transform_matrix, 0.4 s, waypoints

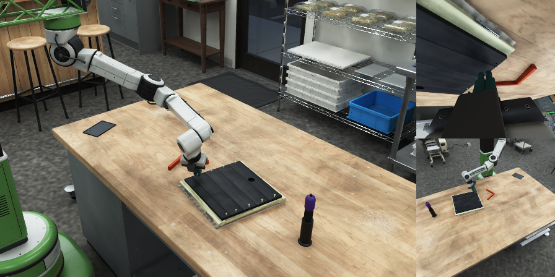R 592 -516 64, 38 27 -88, -58 82 0, 6. Base. Camera -328 -1723 1077, 55 68 -49, 77 -63 -1
matrix: -0.721 -0.579 0.380 0.592 -0.512 0.815 0.272 -0.516 -0.467 0.001 -0.884 0.064; gripper: 0.006
base: 0.000 0.000 0.000

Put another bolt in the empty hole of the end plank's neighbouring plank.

matrix: -0.721 -0.579 0.380 0.596 -0.512 0.815 0.271 -0.513 -0.467 0.001 -0.884 0.057; gripper: 0.000
